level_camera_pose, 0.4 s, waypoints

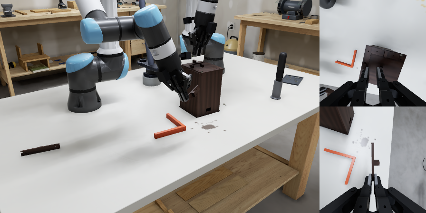R 77 359 882, 41 91 6, 67 -25 -70, 4. L 153 276 1152, -15 99 2, 71 10 70, 17. Camera 544, 0 42 91, 100 0 0
R519590470541591506567475430004 L538569538485599502571510570017

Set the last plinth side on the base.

R522570478565575509576435493000 L540562515454589500530515594017
